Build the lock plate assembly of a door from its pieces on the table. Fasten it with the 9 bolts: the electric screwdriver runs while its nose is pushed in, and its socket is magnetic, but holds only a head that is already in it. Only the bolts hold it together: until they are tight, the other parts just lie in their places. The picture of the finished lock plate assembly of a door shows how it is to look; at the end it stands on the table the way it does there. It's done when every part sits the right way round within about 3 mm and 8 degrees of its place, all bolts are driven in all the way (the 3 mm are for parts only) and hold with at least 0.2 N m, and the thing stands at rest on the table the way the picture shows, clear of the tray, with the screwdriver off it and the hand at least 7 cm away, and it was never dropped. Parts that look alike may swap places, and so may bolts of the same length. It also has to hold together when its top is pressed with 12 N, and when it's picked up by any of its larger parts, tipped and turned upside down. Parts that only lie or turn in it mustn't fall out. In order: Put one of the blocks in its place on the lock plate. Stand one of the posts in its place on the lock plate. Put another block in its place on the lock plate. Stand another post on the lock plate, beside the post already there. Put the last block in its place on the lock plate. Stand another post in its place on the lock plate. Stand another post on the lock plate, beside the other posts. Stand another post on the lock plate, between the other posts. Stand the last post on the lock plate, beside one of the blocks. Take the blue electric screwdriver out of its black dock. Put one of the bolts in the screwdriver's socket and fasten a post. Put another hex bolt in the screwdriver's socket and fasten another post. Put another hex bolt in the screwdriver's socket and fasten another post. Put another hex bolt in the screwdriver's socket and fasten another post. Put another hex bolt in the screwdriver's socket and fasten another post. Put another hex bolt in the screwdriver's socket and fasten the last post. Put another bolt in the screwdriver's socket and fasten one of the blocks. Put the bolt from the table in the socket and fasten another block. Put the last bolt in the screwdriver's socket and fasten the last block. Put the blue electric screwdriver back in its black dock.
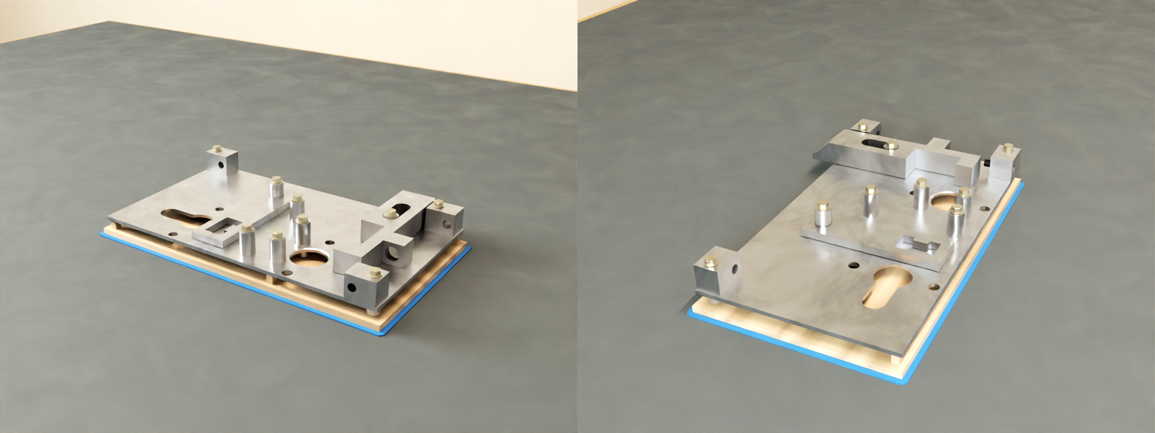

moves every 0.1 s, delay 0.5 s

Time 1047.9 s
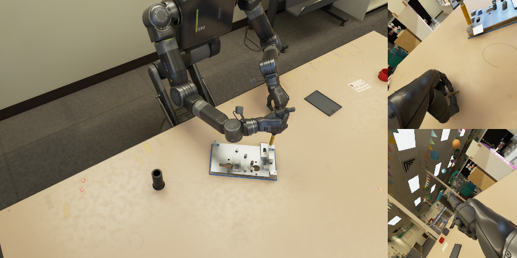C550 R591709450569488572570484430000t567594579i521534570m505529566r489526561l473539574e492731493 L595764496500600501446499584004t518468607i519439608m507457572r490460564l478460558e602736591

L505485504e509494501
L508486506
L509488507
L508491507
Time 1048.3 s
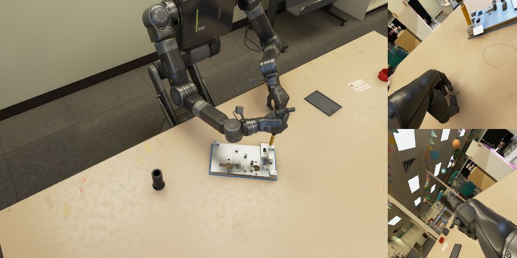C550 R591709450569488572570484430000t567594579i521534570m505529566r489526561l473539574e492731493 L595763496500600500446500584005t518467606i518438608m506457574r490460566l479461559e602736591

L508493506
L505496504
hold
hold
